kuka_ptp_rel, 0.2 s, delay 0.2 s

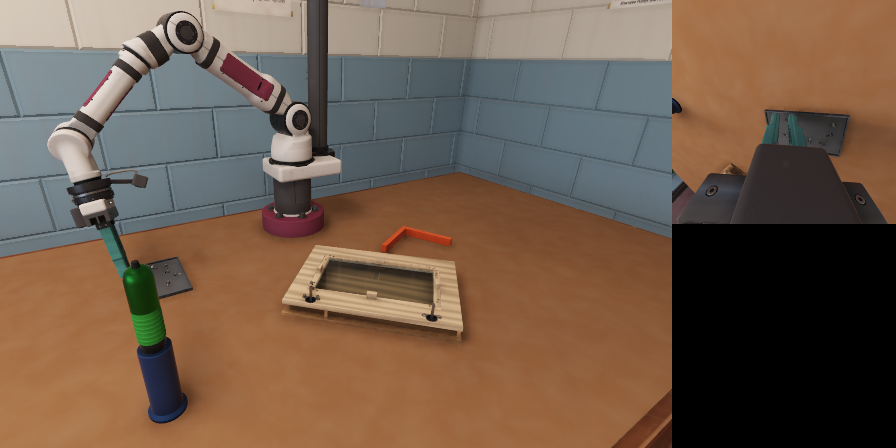R joints 81 49 88 6 60 -14, 141 -420 53, 28 14 -95, -95 16 -25, 12. Camera 873 -397 426, -78 48 -40, 52 86 2

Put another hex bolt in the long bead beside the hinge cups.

PTP_REL {A1 3.81, A2 1.05, A3 2.85, A4 7.84, A5 2.04, A6 -0.90}
